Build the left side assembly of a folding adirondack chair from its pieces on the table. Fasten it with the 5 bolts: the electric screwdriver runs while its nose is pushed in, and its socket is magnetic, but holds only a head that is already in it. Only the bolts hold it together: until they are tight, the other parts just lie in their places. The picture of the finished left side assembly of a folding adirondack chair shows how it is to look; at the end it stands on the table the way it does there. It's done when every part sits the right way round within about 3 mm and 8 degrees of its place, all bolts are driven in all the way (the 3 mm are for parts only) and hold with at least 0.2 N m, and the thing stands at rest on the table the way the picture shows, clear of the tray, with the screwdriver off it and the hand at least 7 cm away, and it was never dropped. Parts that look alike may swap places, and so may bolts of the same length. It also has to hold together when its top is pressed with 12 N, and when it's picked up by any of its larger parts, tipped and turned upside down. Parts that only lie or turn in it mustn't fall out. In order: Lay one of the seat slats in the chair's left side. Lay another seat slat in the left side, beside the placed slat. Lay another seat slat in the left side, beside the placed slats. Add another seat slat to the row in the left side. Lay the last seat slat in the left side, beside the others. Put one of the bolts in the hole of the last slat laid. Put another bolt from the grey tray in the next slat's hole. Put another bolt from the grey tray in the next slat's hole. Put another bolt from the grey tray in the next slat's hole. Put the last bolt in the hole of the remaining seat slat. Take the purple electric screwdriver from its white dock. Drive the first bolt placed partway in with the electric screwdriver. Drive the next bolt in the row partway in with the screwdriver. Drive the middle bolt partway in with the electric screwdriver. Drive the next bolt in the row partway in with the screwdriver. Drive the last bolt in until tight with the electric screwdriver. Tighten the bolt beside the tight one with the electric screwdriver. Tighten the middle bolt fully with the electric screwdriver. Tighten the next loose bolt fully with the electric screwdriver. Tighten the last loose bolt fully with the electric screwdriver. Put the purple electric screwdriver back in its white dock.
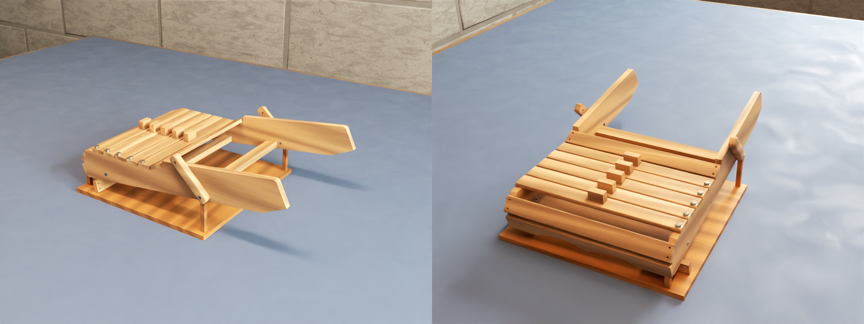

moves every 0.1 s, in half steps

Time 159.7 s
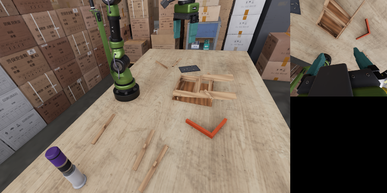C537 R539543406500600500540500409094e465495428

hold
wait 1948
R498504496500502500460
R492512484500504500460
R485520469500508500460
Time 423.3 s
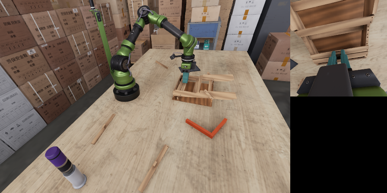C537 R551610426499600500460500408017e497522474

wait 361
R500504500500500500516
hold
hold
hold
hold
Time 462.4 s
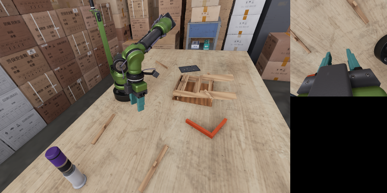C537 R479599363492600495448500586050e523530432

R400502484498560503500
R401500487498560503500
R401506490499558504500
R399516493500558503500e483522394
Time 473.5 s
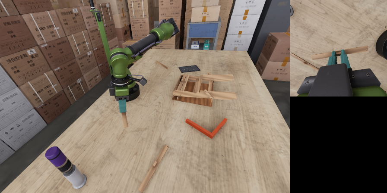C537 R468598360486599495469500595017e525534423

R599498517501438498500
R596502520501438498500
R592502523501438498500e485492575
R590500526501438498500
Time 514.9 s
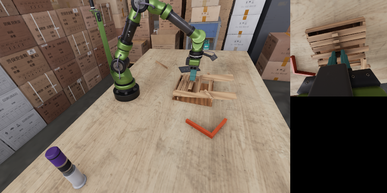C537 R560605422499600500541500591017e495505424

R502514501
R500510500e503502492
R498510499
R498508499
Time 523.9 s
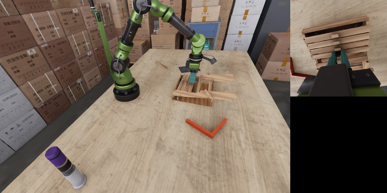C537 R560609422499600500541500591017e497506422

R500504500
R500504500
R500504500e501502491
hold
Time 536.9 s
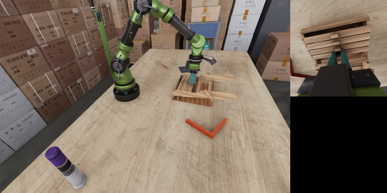C537 R560610422499600500541500591017e497506421

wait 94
R500504500500500500516
hold
hold
hold
hold
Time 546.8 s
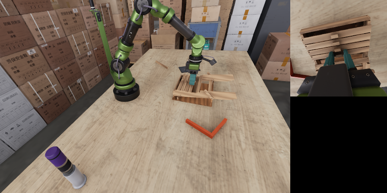C537 R560610422499600500541500591033e498507421

hold
R500494500
R500482500
R500470507500498500500
R494462528500492500500
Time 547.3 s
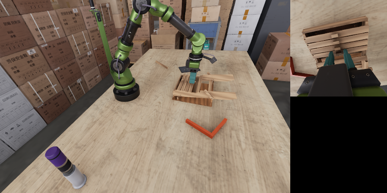C537 R560607423499600500540500592033e496505422

R490462555500488500517
R487470579500482500500
R486480594500478500500
R486490601500478500500
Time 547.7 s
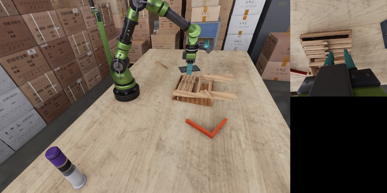C537 R557600438500600500528500596041e492503427

R485496603500478500500
R482498606500476500500
R480498606500476500500
R479498601500478500500
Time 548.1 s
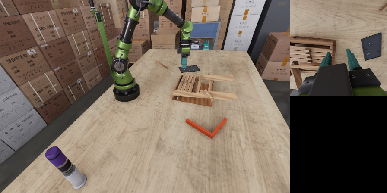C537 R554599461500600500511500599050e493503433

R480500599502478501500
R481500605502476501500
R480500609500476500500
R481500612501476498500
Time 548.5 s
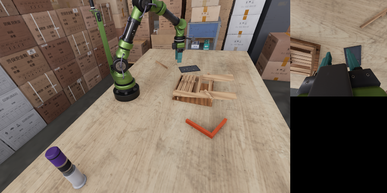C537 R549599484499600500493500600050e497506440

R480502609501478498500
R478504605500478500500
R477508600502476501500
R472512596503476500500
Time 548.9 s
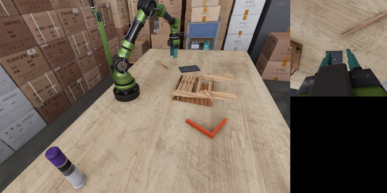C537 R545600507499600500476500597050e502512451

R471518595501478498500
R469530594501478498500
R465546583500480500500
R460564562500482500500
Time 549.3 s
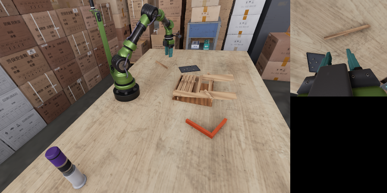C537 R538607527500600500460500592050e504520464

R461572541501486498500
R469564519503492500500
R479552505
R486536499
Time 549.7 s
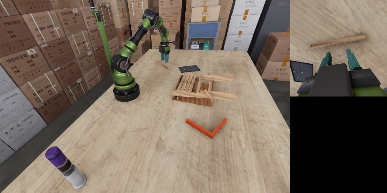C537 R531620533500600500454500589050e506526469

R488524496
R489512495
R486504492
R483500493
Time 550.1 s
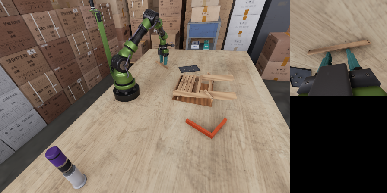C537 R528624532500600501454499589050e506526469

R481500491
R483502493
R483502493
R483502490
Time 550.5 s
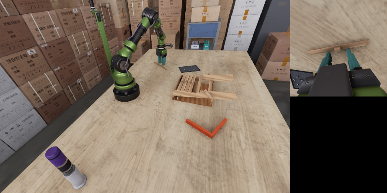C537 R525624530500600501454499589050e504523468

R484504488
R487502491
R487502493
R491502496
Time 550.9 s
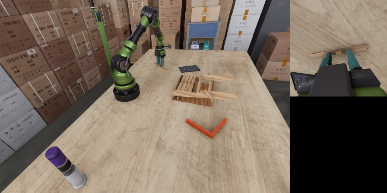C537 R521625528500600501454499589050e503522467

R494502498
hold
hold
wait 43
R500500500500498500483
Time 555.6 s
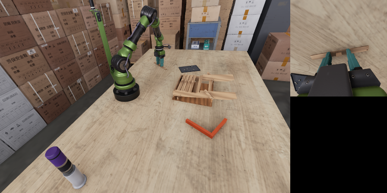C537 R520625528500600501454499589050e503522467

hold
R500498500498500499460
R500498500498500499460
R500500500500500500471
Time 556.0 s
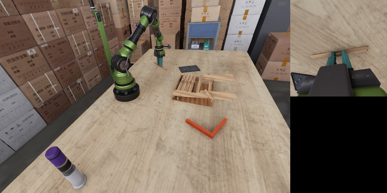C537 R520625528500600500453500588017e503521468

hold
hold
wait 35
R500498500
R500484500
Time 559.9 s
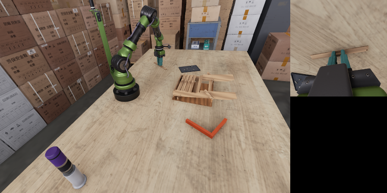C537 R520625528500600500453500588017e503521467

R500466500
R500446500500504500500
R501428496500512500500
R507414480500524500500
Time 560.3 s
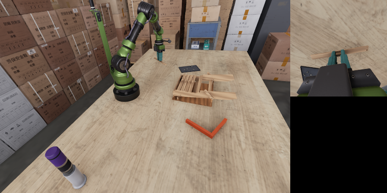C537 R521611527500600500459500591017e499516464

R513412465500538500500
R520434452499552502500
R524460443499558502500
R523482440499560502500
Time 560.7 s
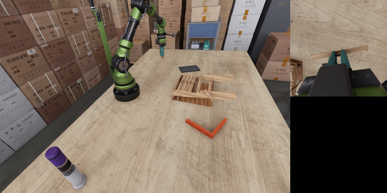C537 R525598516500600500497500600017e493508455

R523494440498562499500
R525500442498562499500
R524500443500562500500
R522500442500562500500
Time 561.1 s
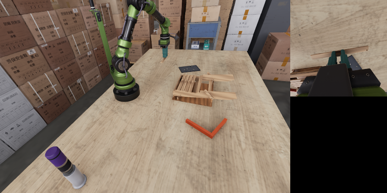C537 R529598505500600500538500593017e489504449

R523500440500560500500
R526500440499560502500
R526500440498562499500
R525498442498562499500
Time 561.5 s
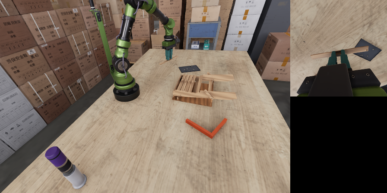C537 R535598490501600500579500561017e486502445

R523498445500560500500
R523500445500560500500
R521500444500562500500
R523500445499562502500
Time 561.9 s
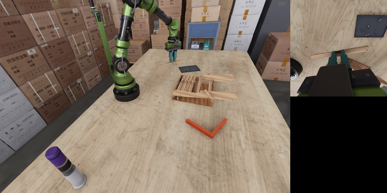C537 R540598479500600500597500524017e484501442

R526500447499562502500
R526500447498560499500
R524500446498560499500
R525500442500562500500
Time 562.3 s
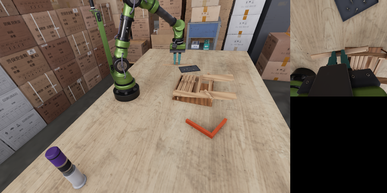C537 R546598466500600499596500472017e485500440

R526500440500562500500
R525498442500560500500
R525498442500560500500
R525500442498562499500
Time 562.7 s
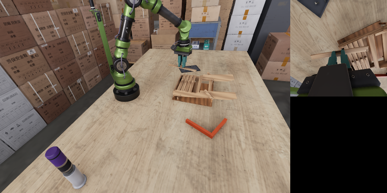C537 R551598453500600500573500431017e486501438

R525500442498562499500
R527500443500562500500
R527500443500560500500
R525500442500560500500
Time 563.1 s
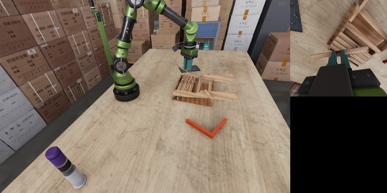C537 R557598440499600500534500406017e489502436

R524502443500562500500
R523502445500562500500
R522504446500558500500
R520510452500552500500
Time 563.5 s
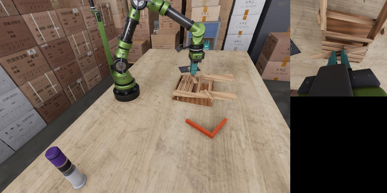C537 R561598429499600500494500400017e493504435

R516514457498546499500
R513516465498536499500
R512518474500526500500
R509520481500518500500
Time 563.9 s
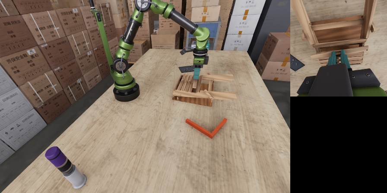C537 R564602421499600500466500406017e498506434

R504520491500512500500
R502518494500506500500
R500516497
R500512500
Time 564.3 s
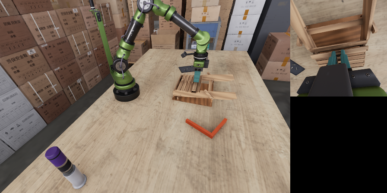C537 R565606420499600500460500408017e500508434

R500508500
R500506500
R500504500
hold
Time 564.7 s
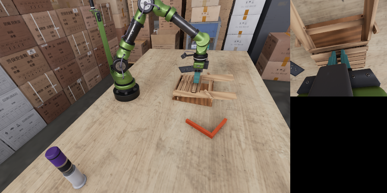C537 R565607420499600500461500408017e501508434

R502502501
hold
hold
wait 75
R500504500
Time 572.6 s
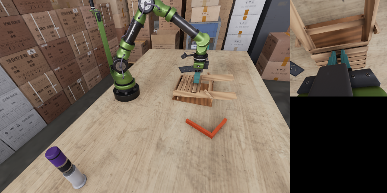C537 R565608420499600500461500408017e501508434

R501506498
R500506500500502500500
R500504500
R500504500
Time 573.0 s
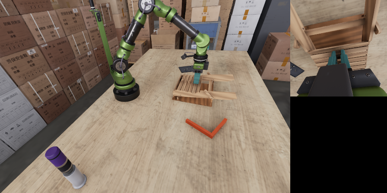C537 R565609420499600500460500408017e502509434

hold
R500504500
R500504500
R500506500
hold
R500508500
hold
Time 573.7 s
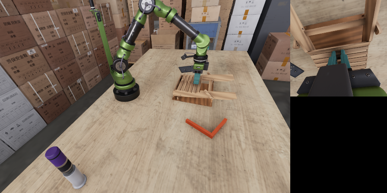C537 R565609420499600500460500408017e502509434

hold
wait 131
R499506502500500500516
hold
hold
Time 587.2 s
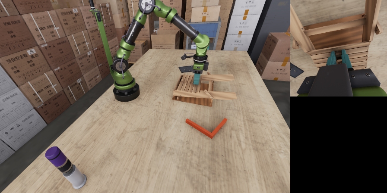C537 R565610420499600500460500408029e502509434

hold
R500502497
hold
R500494497
R498480499
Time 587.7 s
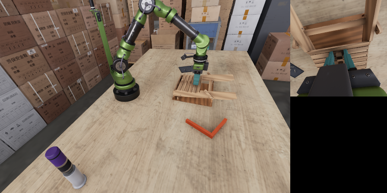C537 R565609420499600500460500408033e502509434

R502466514500502500500
R506458536500506500500
R514462562500512500492
R521472587500518503500
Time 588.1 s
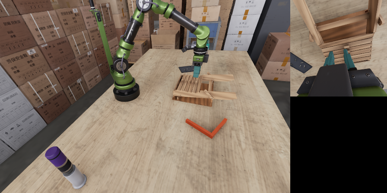C537 R567601430499600500454500411033e499507437

R524482599500520503500
R524490604502522501500
R524494606502522501500
R527498606500522500500
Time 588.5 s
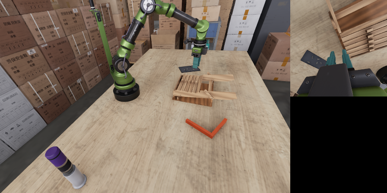C537 R573599453498600501440499420025e502510446

R527500606500522500500
R524504606503522500500
R521510604503522500500
R522520600502522501500
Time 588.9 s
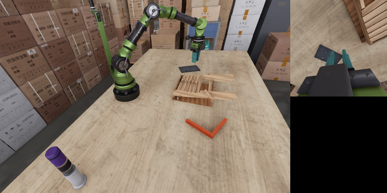C537 R577599473498600502429500430025e506518456

R520534596500520500500
R516546591501518498500
R512556575503516500500
R510564551503512500500
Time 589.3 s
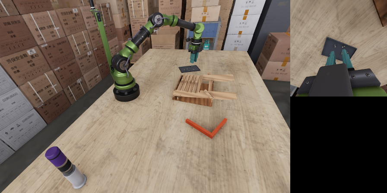C537 R581611493497600503419499442025e512530466

R508562530501506498500
R504550515
R501536506500500500500
R500526503
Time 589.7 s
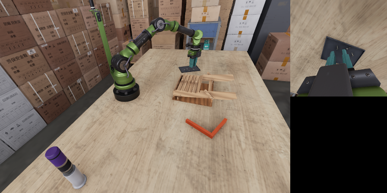C537 R582621497498600503418499443025e515537469

R503518502
R502510501
R500506500
hold
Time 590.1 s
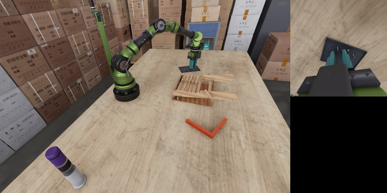C537 R582623497498600503418500443025e515538469

R500502500
hold
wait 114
R500500500500502500489
R500506500
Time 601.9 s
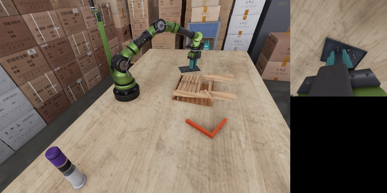C537 R582623497498600503417500444025e515538469

R500510500500504500500
R502510501
R502506501500502500500
R502506501
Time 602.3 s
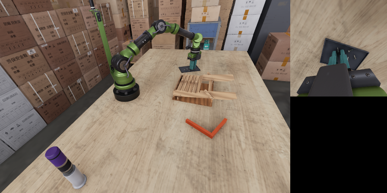C537 R582625497498600503416500446014e516539470

R502506501
R500504500
R500504500
hold
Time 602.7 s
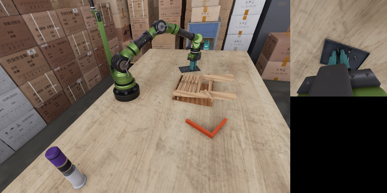C537 R582626497498600503416500446014e516540470

R500504500
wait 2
R498502499500502500486
hold
R500502500500500500500
